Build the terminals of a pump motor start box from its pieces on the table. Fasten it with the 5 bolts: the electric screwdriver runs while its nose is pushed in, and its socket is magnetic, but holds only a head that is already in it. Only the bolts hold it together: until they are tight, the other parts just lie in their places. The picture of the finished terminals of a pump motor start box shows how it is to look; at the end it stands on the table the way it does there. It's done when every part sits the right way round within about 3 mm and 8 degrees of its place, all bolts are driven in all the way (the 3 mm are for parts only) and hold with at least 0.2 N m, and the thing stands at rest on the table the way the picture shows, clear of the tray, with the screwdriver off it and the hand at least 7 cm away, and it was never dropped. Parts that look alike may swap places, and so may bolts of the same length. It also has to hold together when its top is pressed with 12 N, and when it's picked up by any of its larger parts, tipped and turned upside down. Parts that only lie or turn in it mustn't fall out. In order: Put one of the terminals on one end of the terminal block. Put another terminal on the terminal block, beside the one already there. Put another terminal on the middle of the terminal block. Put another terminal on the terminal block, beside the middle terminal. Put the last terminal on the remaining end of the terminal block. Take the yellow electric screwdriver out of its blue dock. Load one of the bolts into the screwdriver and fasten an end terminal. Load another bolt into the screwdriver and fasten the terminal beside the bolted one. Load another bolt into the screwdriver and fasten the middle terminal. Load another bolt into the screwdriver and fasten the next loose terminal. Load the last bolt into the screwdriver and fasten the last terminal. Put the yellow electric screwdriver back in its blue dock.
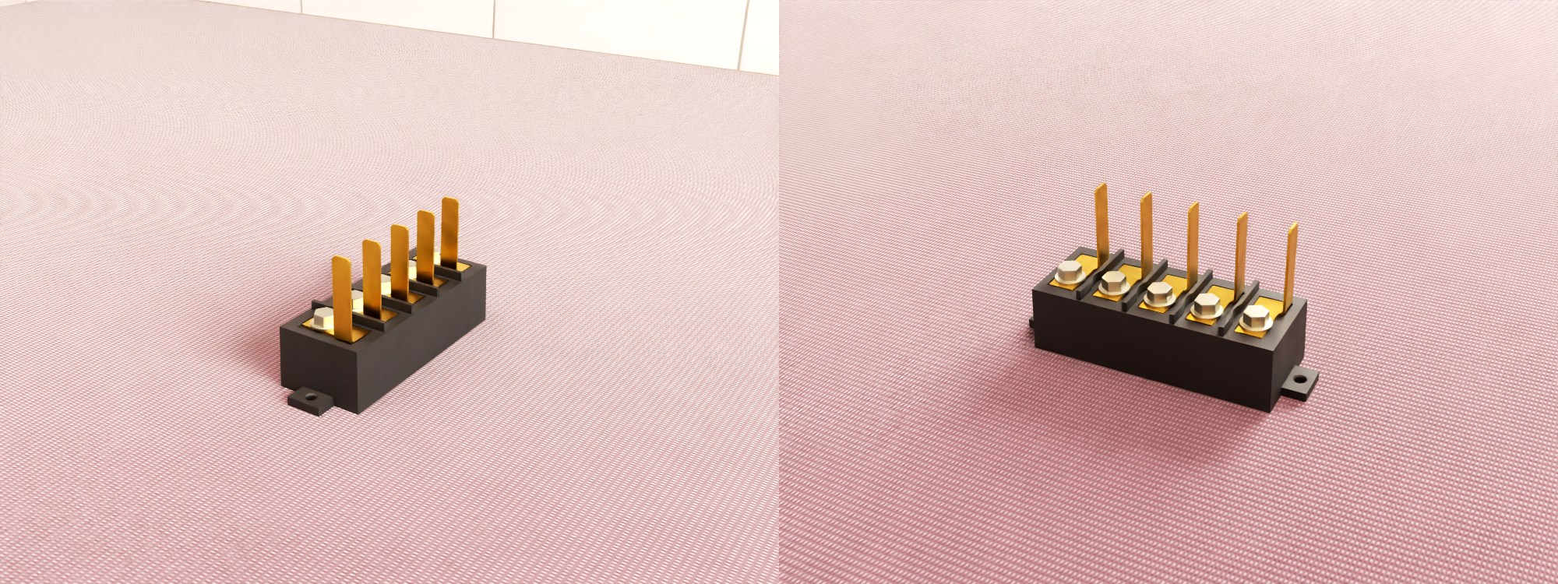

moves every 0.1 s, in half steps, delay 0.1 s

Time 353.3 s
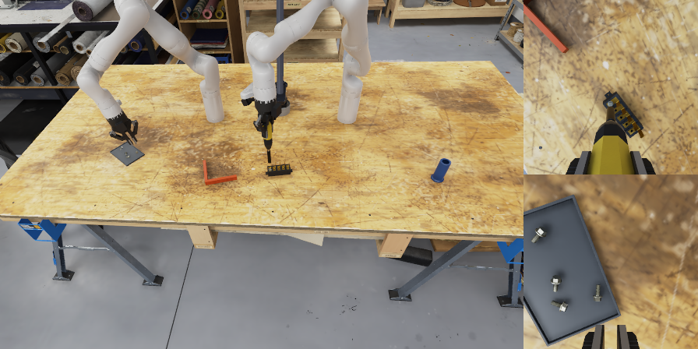C548 R338725518512599501594489534010e386593525 L494687475501600498555501584031e560589510

R419518521505570516500
R424514522503568516500
R433510520503558514500
R453508514501542510500
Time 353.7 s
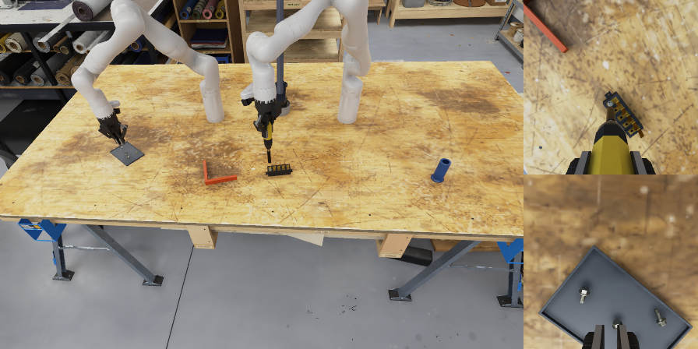C548 R323728523501600501599499486010e382599520 L494687475501600498555501584031e560589510

R470506506500526506500
R486502503
hold
hold
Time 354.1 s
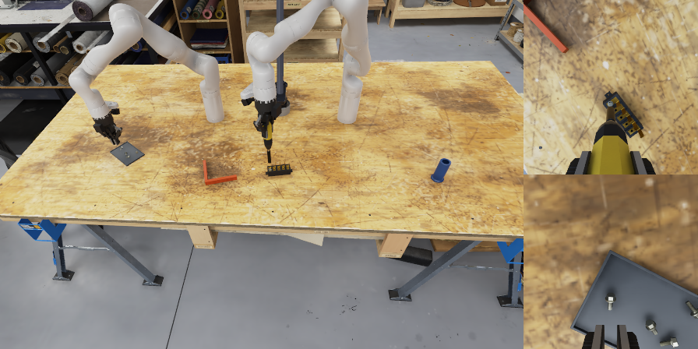C548 R319729524499600501597501474010e381601519 L494687475501600498555501584031e560589510

hold
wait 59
R500502500500502500500
R498512500500504500500
R498522500500506500500
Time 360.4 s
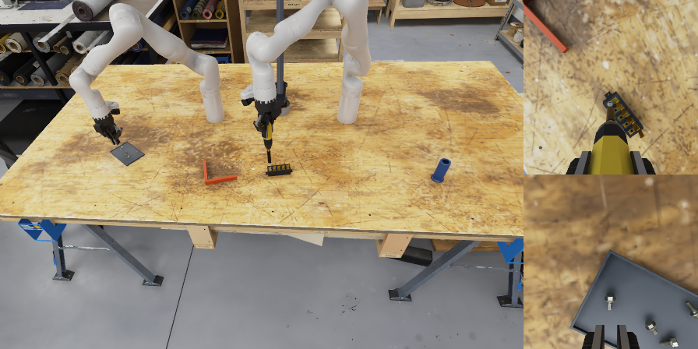C548 R319730524499600501596501473010e380602519 L494687475501600498555501584031e560589510

R500532500500506500500
R500534498500506500500
R500532500
R500524502
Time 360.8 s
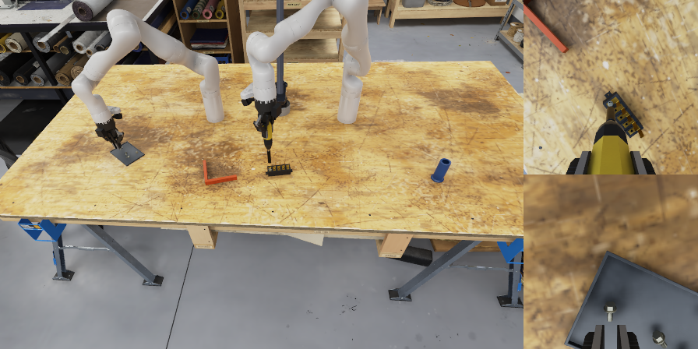C548 R318737523499600502595501470010e377606516 L494687475501600498555501584031e560589510

R502518504
R502514504
R498506502
R500506502500500500490
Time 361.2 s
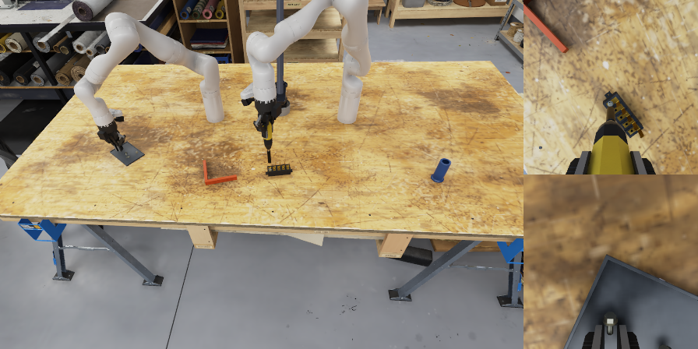C548 R319740524499600501595501470010e376607516 L494687475501600498555501584031e560589510

hold
hold
hold
hold
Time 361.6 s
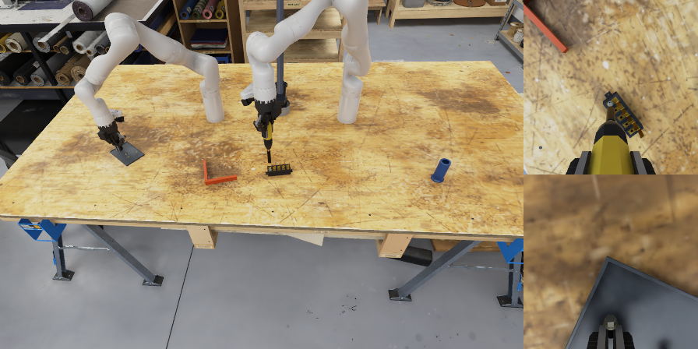C548 R319740524499600502595501470004e376607516 L494687475501600498555501584031e560589510

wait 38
R500496500 L500496500
R500490500 L498492500500504500500
R500478500500498500500 L494482500500512502500
R504466498500494498500 L486474499500522502500
